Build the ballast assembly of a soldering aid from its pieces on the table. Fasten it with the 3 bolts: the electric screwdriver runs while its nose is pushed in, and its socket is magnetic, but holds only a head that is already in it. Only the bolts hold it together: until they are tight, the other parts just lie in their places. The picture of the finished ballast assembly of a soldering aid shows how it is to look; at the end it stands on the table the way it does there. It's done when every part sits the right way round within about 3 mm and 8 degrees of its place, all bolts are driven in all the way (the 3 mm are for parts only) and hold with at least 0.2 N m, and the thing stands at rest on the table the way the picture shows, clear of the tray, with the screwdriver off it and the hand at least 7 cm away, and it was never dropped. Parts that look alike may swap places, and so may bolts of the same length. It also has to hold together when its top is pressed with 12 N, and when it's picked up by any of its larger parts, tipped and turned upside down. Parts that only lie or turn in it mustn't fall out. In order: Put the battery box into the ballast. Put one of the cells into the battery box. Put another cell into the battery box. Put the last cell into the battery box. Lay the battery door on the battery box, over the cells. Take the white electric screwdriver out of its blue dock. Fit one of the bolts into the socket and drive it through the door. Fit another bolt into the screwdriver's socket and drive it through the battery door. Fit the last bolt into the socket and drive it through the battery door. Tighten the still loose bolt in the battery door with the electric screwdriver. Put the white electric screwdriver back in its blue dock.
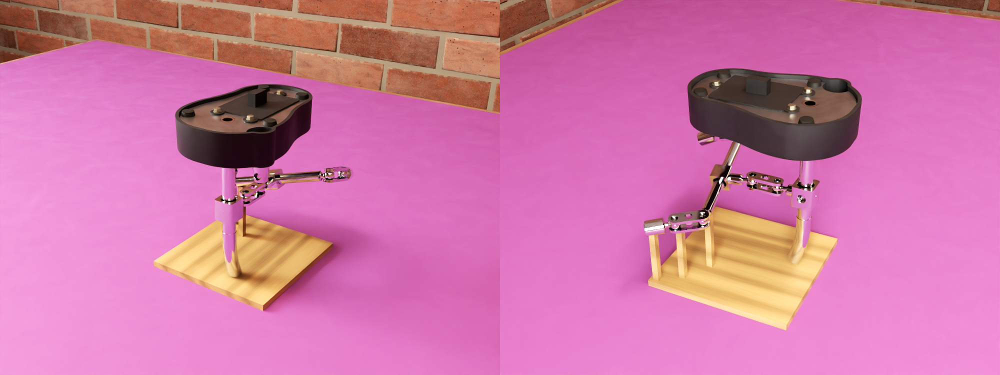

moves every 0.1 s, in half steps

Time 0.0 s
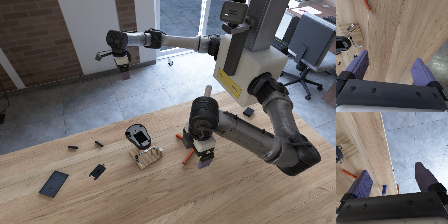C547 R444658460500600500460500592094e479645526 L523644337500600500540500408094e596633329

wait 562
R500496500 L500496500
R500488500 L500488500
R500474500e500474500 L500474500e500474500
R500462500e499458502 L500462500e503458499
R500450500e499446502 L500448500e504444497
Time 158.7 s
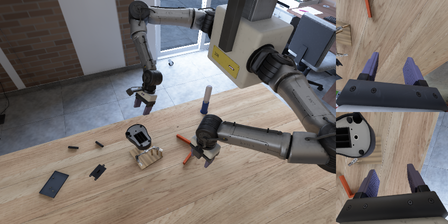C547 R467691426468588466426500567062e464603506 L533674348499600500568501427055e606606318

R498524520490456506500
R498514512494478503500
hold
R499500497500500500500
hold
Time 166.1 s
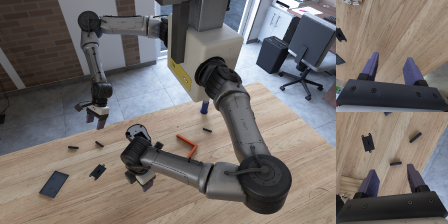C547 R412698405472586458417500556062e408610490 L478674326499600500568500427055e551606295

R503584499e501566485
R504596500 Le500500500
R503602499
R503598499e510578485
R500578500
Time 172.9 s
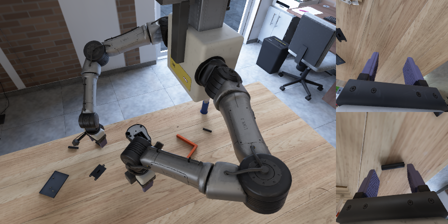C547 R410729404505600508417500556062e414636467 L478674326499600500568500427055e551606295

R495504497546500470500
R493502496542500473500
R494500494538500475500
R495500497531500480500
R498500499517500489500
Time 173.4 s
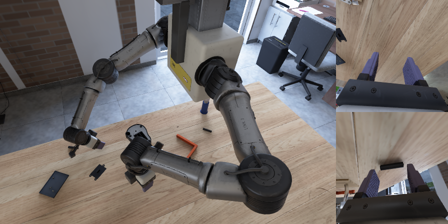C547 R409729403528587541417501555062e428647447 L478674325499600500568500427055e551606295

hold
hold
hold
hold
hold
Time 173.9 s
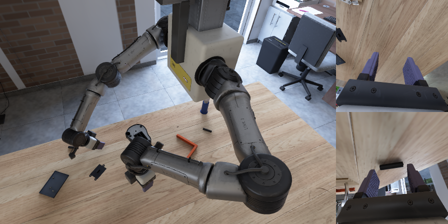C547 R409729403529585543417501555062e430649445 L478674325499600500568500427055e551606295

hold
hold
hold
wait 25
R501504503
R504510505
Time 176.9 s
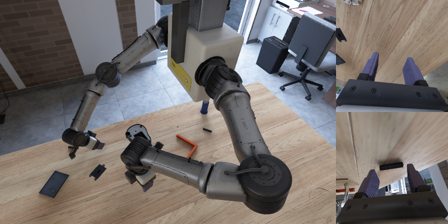C547 R409729403529586543417500555062e430649445 L478674326499600500568500427055e551606295

R507514508
R509514509
R505512507
hold
hold
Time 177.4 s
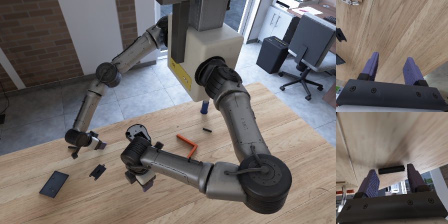C547 R410732405529585543417500555062e430650446 L478674326499600500568500427055e551606295

hold
R500500500500500500460
R500500500500500500460
R500500500500500500460
hold
R500500500500500500460
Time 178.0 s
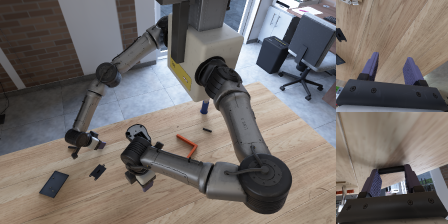C547 R410732404529585543417500555052e430650446 L478674326499600500568500427055e551606295

R500500500500500500490
R500500500500500500490
R500500500500500500490
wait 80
R500500500500500500514
R500500500500500500511
hold
hold
hold
hold
R500498500500500500516
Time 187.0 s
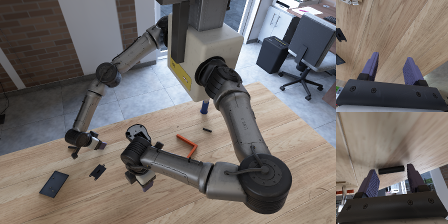C547 R410732404529585543417500555062e430650446 L478674326499600500568500427055e551606295

R497490494
R491482486496500503520
R489484483483500511500
R486494483467500523521e444450554
R487500486457500529500
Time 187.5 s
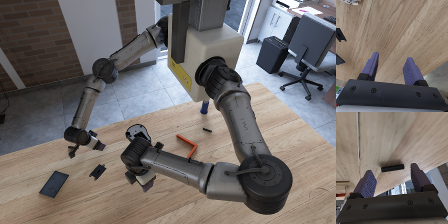C547 R408730401522592533417500555081e424645451 L478674325499600500568500427055e551606295

R490502485454500530504
R493500483453500529500
R493500483452500531500
R492500485452500531500
R493498483453500532504
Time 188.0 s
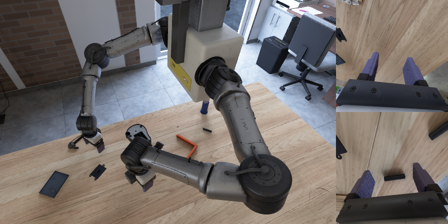C547 R406730397494600493417499555085e414636466 L478674326499600500568501427055e551606295

R493498483454500530500
R493498483453500529500
R494498485455500528500
R495496488462500525500
R496496491475500516500
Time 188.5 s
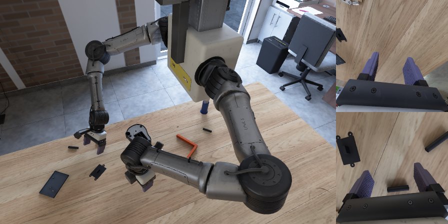C547 R404729393471586457417500556089e412640478 L478674326499600500568501427055e551606295

R496498495489500508504
R497500496496500503500
R498500499
hold
R500500500500500500504
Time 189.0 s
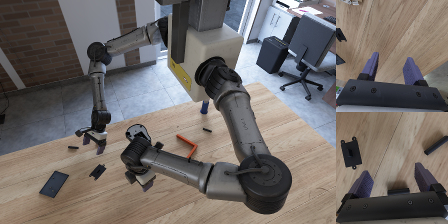C547 R404729392468582453417500556093e413643481 L478674326499600500568500427055e551606295

R500500500500500500497
hold
hold
hold
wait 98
R503500504500500500490
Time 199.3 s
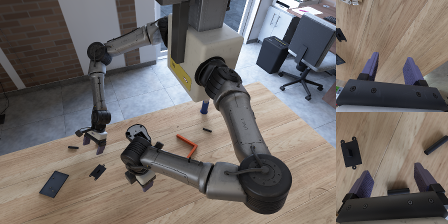C547 R404729392468582453417500556090e413643481 L478674326499600500568500427055e551606295

R509500516504500497500
R517502532507500495480
R520502538510500494500
R518504537510500494478
R515506531510500494500
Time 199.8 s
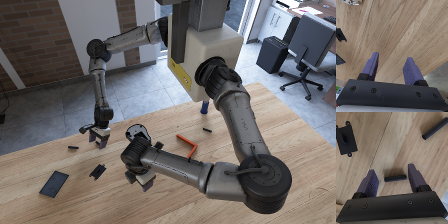C547 R408729400472586458417500556062e412641485 L478674326499600500568501427055e551606295

R510510524507500495500
R503512511
R498514499
R497510496
hold
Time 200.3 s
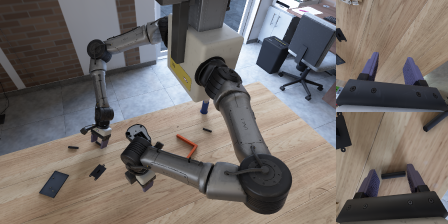C547 R409732402473588460417500556062e412642485 L478674325499600500568500427055e551606295

R500500500500500500460
R500500500500500500460
R500500500500500500460
hold
R500500500500500500460
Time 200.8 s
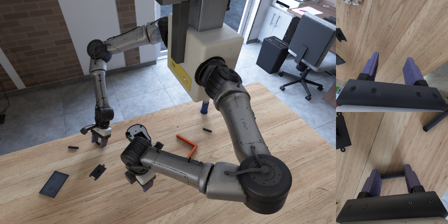C547 R409732402473588460417500556051e412642485 L478674326499600500568500427055e551606295

R500500500500500500490
R500500500500500500490
R500500500500500500490
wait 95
R500490500
R502470501
R510446499504502497500e488456498
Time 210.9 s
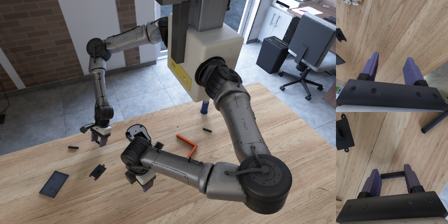C547 R409730402473588460417500556051e411640486 L478674325499600500568500427055e551606295

R525424491510506494500
R538408484514510491500
R543400484515512490500e494424474
R542402489516512488500
R542400489514512487500
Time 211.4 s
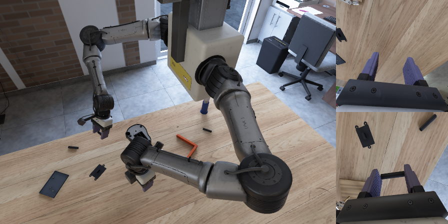C547 R418705399478594473422500563051e409623481 L478674326499600500568501427055e551605295

R547404489514512487500e501430473
R552400487516514488500 Le503508499
R564410482517514486500
R582436474515514485500
R599464469515514485500
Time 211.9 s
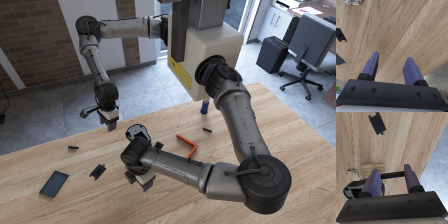C547 R435684394487598487430500572051e410608472 L478674326499600500568500427055e551607295

R605492466515512485500
R606510464512512486500e530514419
R604522463512512486500
R593524466509512487500
R578520474508510489500
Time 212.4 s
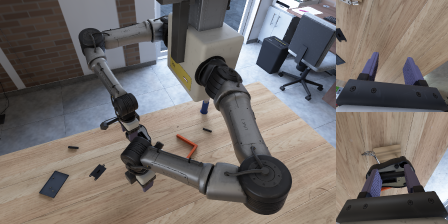C547 R460687385498600499439500579051e418613452 L478674325499600500568500427055e551607295

R551514485505506491500
R524506493
hold
hold
hold
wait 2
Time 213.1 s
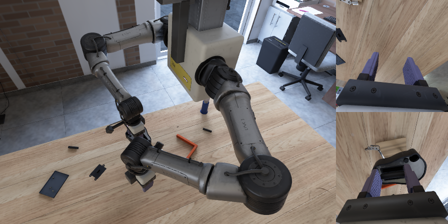C547 R465688384501600500440500580051e420615448 L478674326499600500568500427055e551607295

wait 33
R500502500
R500506500
R502510501
R503510499500502500500
R503510499
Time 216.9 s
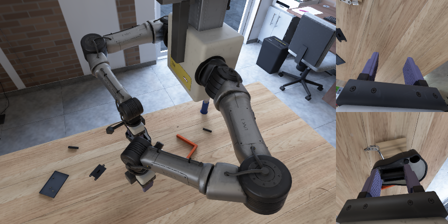C547 R465690384501600500440500580051e421616448 L478674326499600500568500427055e551607295

R501510498
R501510498
R501510498
R503510499
R503510499
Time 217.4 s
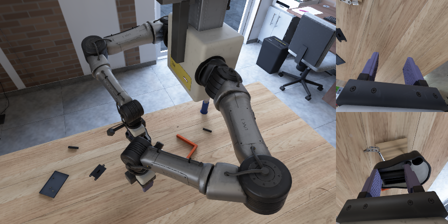C547 R466693384501600500441500580051e421618447 L478674326499600500568500427055e551607295

R503508499e504498493
Le499496502
hold
R501498498500500500500
hold
